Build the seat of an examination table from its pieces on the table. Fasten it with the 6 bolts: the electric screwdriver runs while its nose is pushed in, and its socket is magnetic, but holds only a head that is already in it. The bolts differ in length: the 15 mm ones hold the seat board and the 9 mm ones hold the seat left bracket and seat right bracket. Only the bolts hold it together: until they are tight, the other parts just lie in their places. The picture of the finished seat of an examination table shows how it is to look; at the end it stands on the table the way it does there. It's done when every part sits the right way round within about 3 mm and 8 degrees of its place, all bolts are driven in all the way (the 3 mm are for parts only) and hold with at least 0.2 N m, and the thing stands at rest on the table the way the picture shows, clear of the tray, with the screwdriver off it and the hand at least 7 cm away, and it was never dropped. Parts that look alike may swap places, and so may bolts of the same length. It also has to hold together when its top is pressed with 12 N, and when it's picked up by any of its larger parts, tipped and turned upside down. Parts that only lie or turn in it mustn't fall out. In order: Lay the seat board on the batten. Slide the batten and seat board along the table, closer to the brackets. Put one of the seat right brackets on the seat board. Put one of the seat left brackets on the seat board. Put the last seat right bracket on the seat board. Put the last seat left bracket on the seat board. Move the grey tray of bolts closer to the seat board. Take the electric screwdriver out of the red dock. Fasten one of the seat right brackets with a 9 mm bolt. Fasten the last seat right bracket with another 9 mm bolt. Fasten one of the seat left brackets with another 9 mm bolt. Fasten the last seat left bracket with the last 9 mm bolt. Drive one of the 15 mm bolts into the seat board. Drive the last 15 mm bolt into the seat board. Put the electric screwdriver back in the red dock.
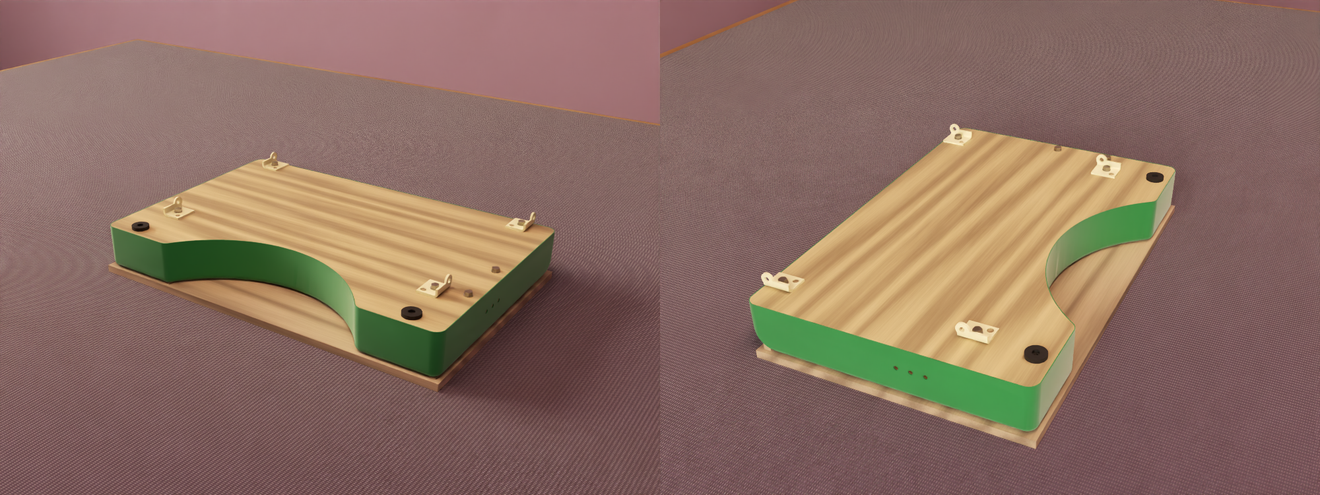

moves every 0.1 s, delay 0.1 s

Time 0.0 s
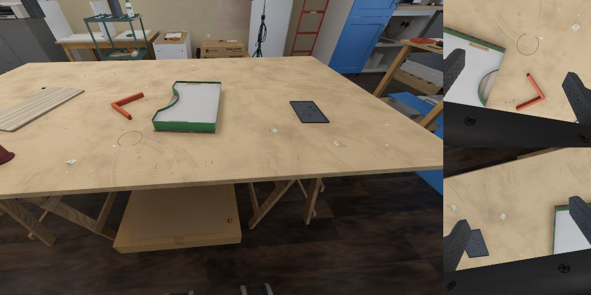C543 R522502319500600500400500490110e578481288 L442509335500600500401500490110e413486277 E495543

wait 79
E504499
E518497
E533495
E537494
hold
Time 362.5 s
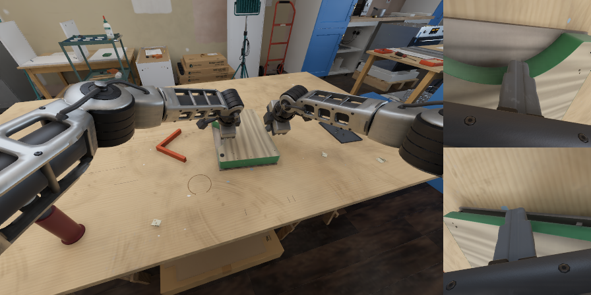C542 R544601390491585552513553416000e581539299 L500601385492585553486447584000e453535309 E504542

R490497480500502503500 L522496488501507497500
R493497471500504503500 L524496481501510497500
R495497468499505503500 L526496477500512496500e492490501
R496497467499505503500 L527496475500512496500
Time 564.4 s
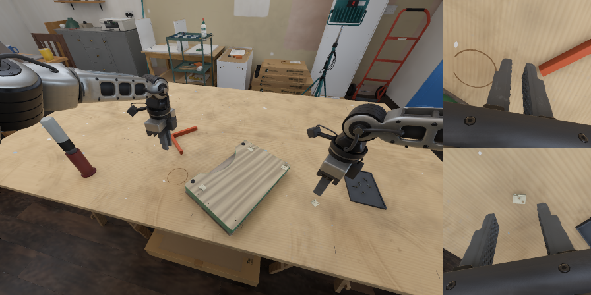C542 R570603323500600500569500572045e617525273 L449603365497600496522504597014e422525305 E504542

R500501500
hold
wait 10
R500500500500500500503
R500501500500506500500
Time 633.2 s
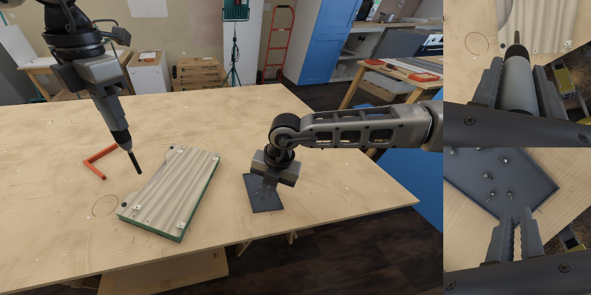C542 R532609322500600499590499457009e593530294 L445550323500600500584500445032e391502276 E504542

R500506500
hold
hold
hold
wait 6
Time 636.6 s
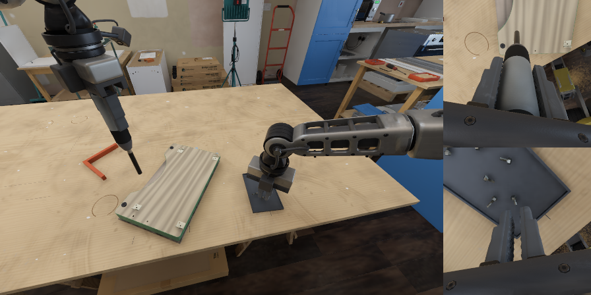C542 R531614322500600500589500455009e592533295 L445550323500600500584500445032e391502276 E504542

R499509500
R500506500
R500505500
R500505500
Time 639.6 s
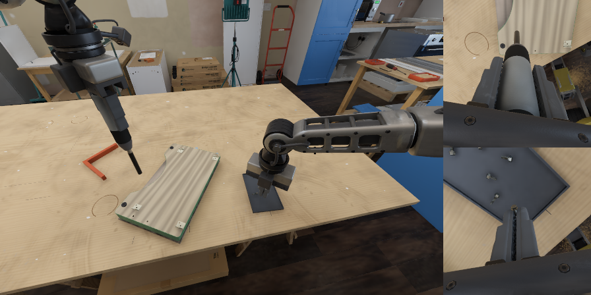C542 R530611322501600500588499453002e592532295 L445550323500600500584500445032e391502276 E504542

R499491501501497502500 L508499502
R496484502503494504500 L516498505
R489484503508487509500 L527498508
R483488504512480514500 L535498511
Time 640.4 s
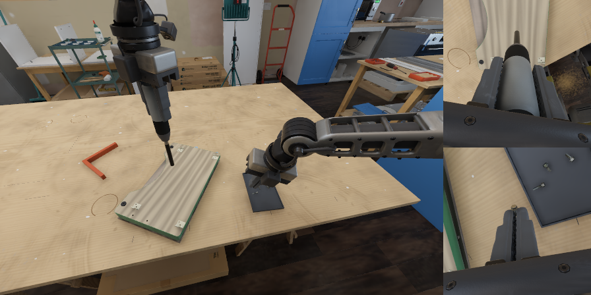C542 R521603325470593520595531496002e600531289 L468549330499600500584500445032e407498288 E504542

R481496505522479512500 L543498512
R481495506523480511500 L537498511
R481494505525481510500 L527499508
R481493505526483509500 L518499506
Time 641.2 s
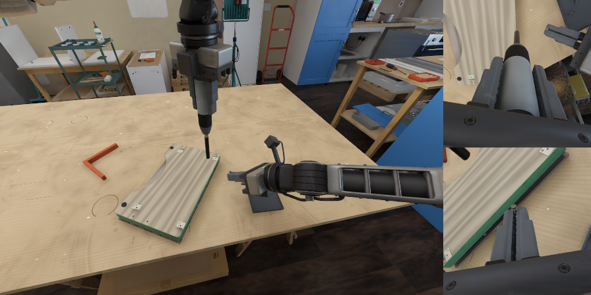C542 R504598330428552546566529570002e608548280 L489549337500600500584500445032e428496298 E504542

R479492508530491506500
R477492510528493505500
R480494511518497503500
R485496510508500502500e483522497
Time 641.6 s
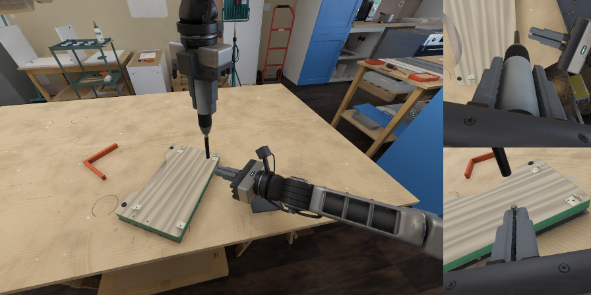C542 R494595333418525552554502584002e604571271 L489549337500600500584500445032e428496298 E504542

R492497506
R497499501500500500500
hold
hold
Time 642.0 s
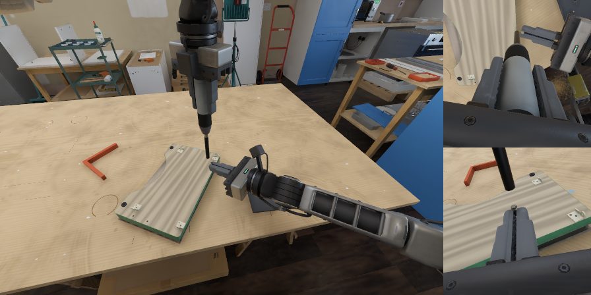C542 R491594335418522553554500584002e599576271 L489549337500600500584500445032e428496298 E504542

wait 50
L502500499
L504502497
L506504496
L506504496
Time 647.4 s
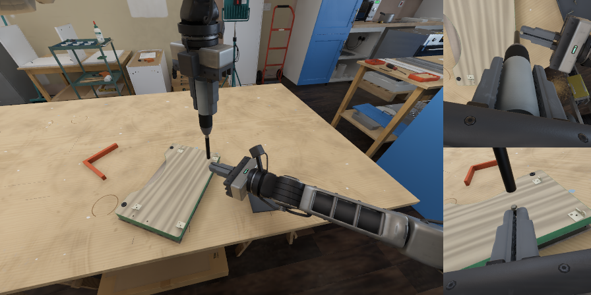C542 R491594335418522553554500584002e599576271 L490549336500600500584500445032e429496298 E504542

L504503496
L502503497
L501503499
L500502500
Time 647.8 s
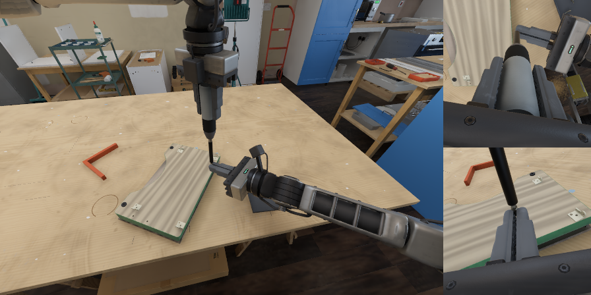C542 R491594335418522553554500584002e599576271 L492551335500600500584500445032e429496299 E504542

L500501500
hold
hold
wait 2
L500499500500501500500
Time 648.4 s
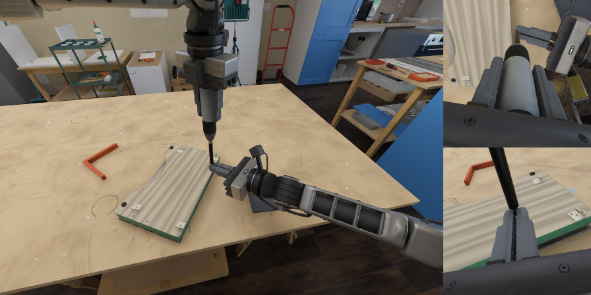C542 R491594335418522553554500584002e599576271 L492552335500600500584500445032e429497299 E504542

L500499500500508500500
L500500499500515500500
L500500499500519500500
L500500500500520500500
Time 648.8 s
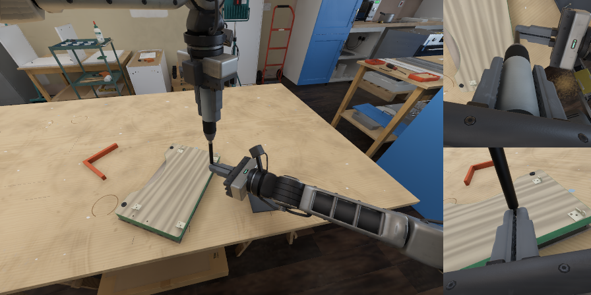C542 R491594335418522553554500584002e599576271 L492552335500600500574500433032e429497299 E504542

L500500500500519500500
L500500500500519499500
R500499500 L500500499500520500500
L501500499500520500500
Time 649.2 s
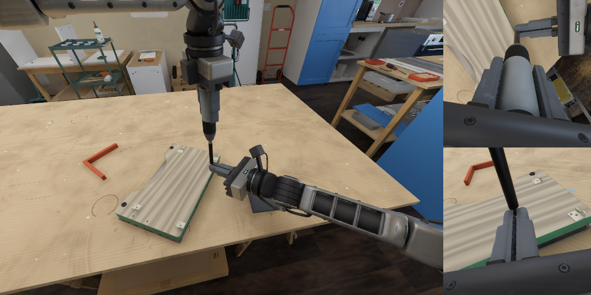C542 R491594335418522553554500584002e599576271 L492552335500600500552500414032e429499300 E504542

L501499499500519500500
L500499499500519500500
L500500500500519500500
L500500500499519500500
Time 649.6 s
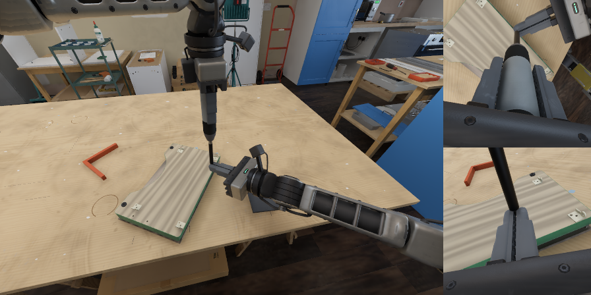C542 R491594335418522553554500584001e599576271 L492552335500600500525500403032e428501301 E504542

L500500500499519500500
L500500499500520500500
L500500499500520500500
L500500499500519500500
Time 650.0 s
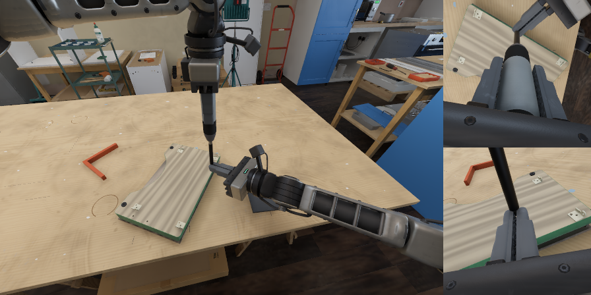C542 R491594335418522553554500584002e599576271 L492553335500600500495500400032e428503301 E504542

L500500499500519500500
L500500499500519500500
L500500499499519500500
L500499500499517500500
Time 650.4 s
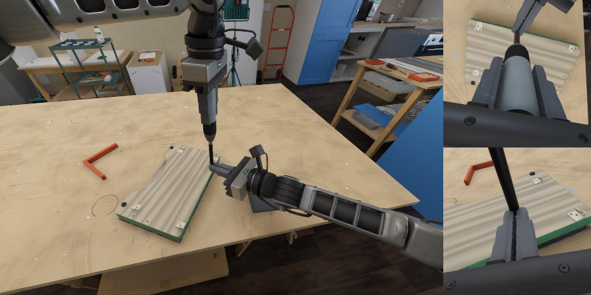C542 R491594335418522553554500584002e599576271 L492553334500600500467500406032e428504302 E504542

hold
L500500499500499500500
L500501499500493500500
L500500500500493500500
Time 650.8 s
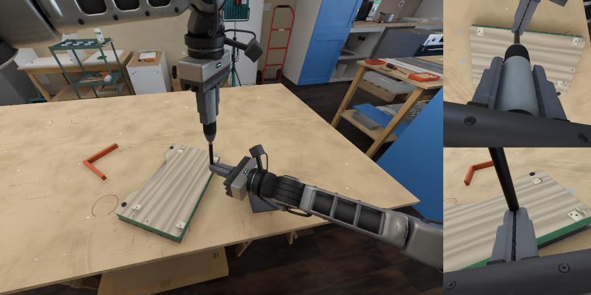C542 R491594335418522553554500584001e599576271 L492553334500600500459500409032e428505302 E504542

L500500500499496500500
hold
hold
hold
Le500525509
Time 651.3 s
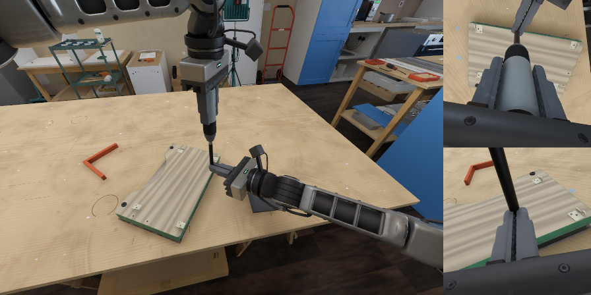C542 R491594335418522553554500584002e599576271 L492553334500600500464500407032e428505302 E504542

hold
hold
hold
hold
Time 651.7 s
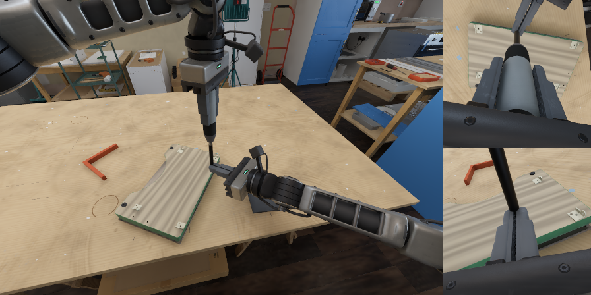C542 R491595335418522553554500584002e599576271 L492553334500600500464500407032e428511304 E504542

hold
R500499500501500501514
R500500500500500500509
R500500500500500500500 L500499499
hold
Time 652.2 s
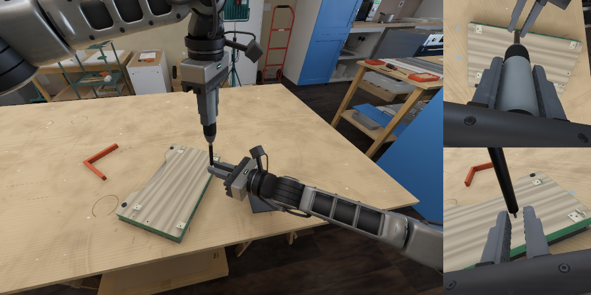C542 R491594335418522553554500584011e599576271 L492554334500600499464499407032e428512304 E504542

hold
hold
hold
L501494500
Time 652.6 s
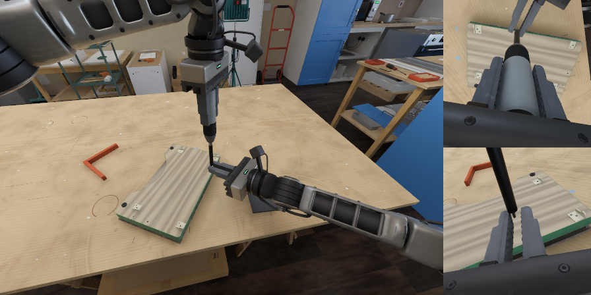C542 R491595335418522553554500584011e599576271 L492553334500600499464499407032e428511304 E504542

R500500500 L501488500
L500485500
L500485500
L500489500
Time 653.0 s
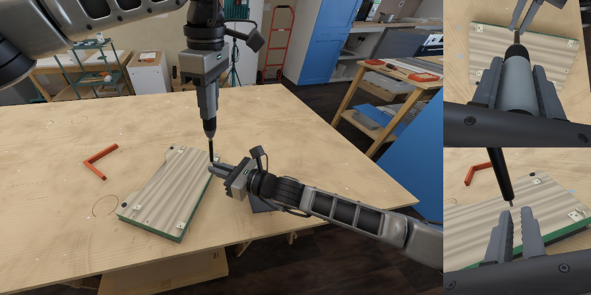C542 R491595335418522553554500584011e599576271 L492549334500600499464499407032e429510304 E504542

hold
hold
hold
L500499500
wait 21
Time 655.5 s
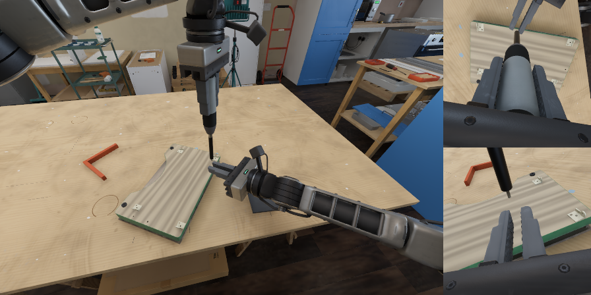C542 R491595335418522553554500584011e599576271 L492547334500600499464499407032e429509304 E504542

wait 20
R502500497e502503497 L500500502500496500500
R507501492499500499500e506503491 L500503507500489500500
R501503491497500496503 L500506513501481500500
R481504495495500492500e483508507 L500509518501474501500
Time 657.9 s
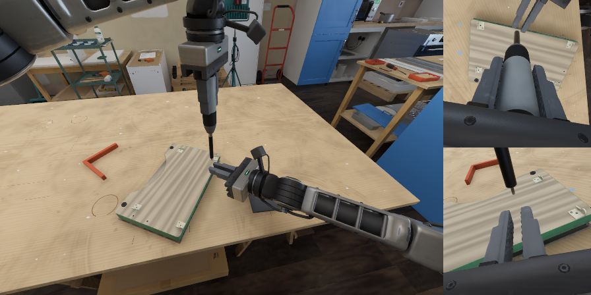C542 R493594333418523553554500584011e600577269 L492547336500600499471499404032e430508304 E504542

R462507498492500489496 L499511521500469500500
R455509498491500487500 L499511523500466500500
R453508499491500486496 L499511523500466500500
R452508498490501486500 L500511523501466500500
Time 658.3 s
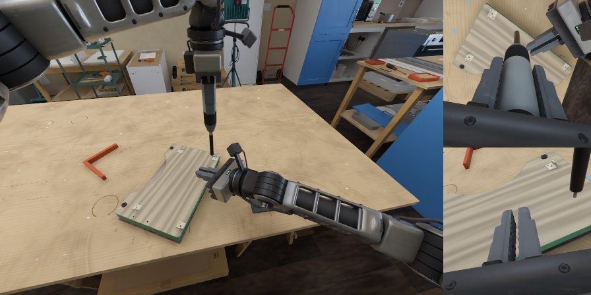C542 R480598332423540550554500584006e588580276 L492552344500600499515499401032e433510305 E504542

R455508498491501486495 L498511523501466500500
R461508498493500488500 L498511522501466500500
R472509499494500491500 L499513521500468500500
R484510499 L499518520500471500500
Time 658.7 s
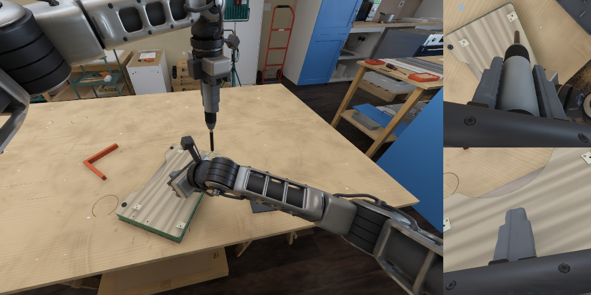C542 R459602330434562543554499584000e562578287 L491558355500600500566500425032e439513307 E504542

R494511500499500498500 L499520515500478500500
R499511500 L500518507501488500500
R500509501 L500512502
R500509500 L500505500
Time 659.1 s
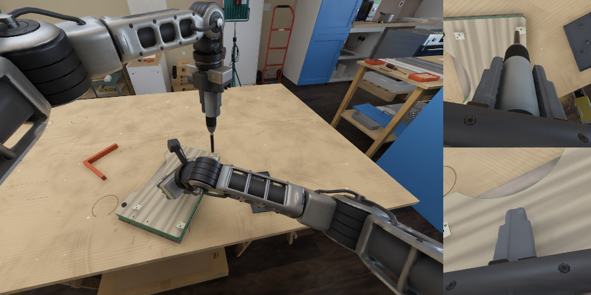C542 R456606330436565542555499584000e560578287 L491566360500600500584500445032e441517308 E504542

R500508501
R500507501
R500505500
R500504500
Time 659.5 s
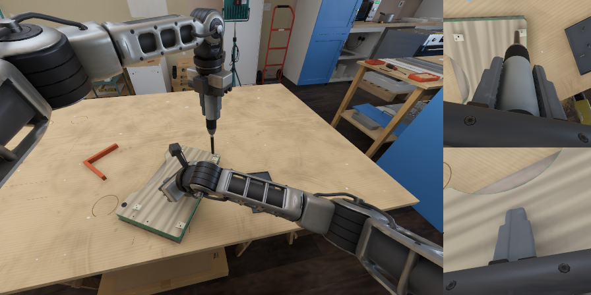C542 R456609331436564542554499584000e560579286 L491567361500600501584500446032e441518308 E504542

hold
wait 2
R501503500
hold
hold
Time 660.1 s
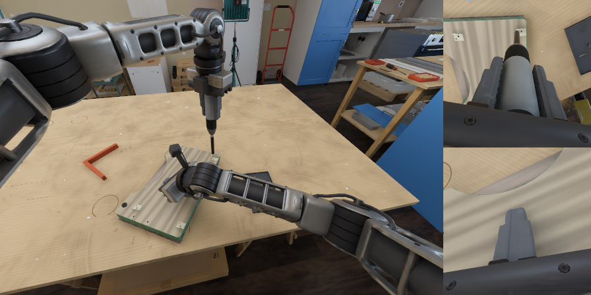C542 R456609331436564542554499584000e560580286 L491567361500600501584500445032e441518308 E504542

hold
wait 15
L502501499
L504502497
L505503496
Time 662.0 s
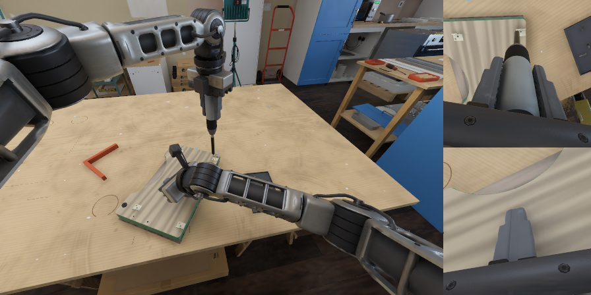C542 R456609331436564542554499584000e560580286 L491568360500600501584500446032e441518308 E504542

L503502497
L502502499
L501502500
L500503500
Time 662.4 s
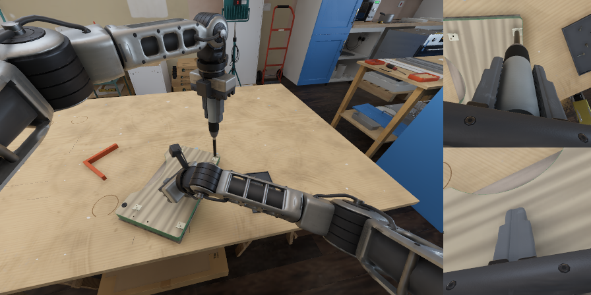C542 R456609331436564542554499584000e560580286 L493569359500600501584500445032e441518308 E504542

L500502500
L500501500
hold
hold
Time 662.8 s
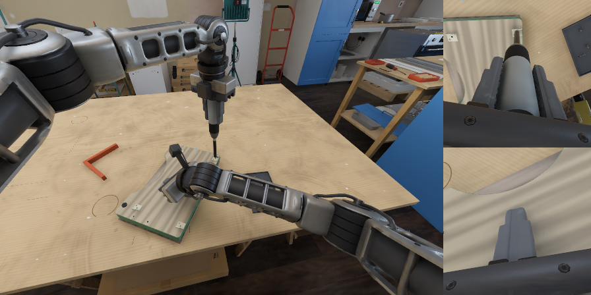C542 R456609331436564542554499584000e560580286 L493570359500600501584500445032e441519308 E504542

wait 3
L499499501
L499500502
L499500500
L500500498
L500500498
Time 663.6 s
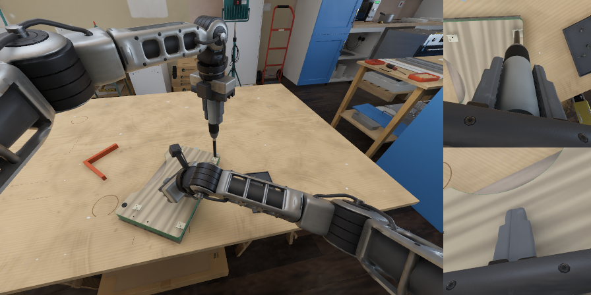C542 R456609331436564542554499584000e560580286 L493570360500600501584500445032e441519308 E504542

L500501498499500500500
L500500500
L501499501
L501499502
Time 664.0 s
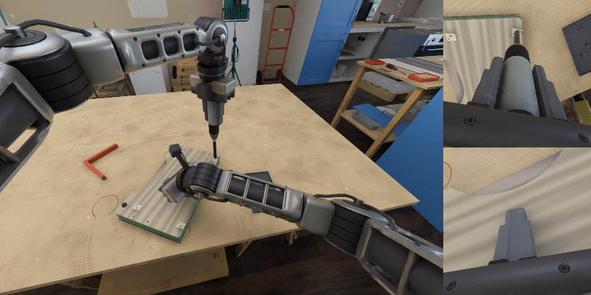C542 R456609331436564542554499584000e560580286 L493571359501600500584500445032e441519308 E504542

L501500501
hold
L499500500
L498500499
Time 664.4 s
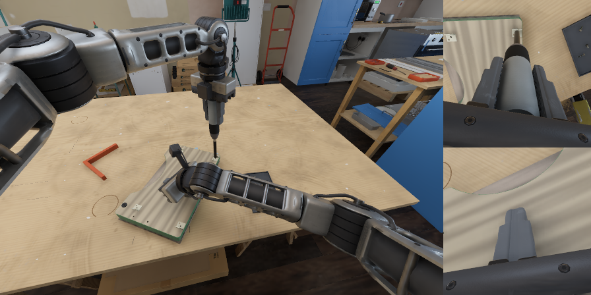C542 R456609331436564542554499584000e560580286 L493571359500600500584500445032e442519308 E504542

L497500499
L499500500
L500501500
L501500500
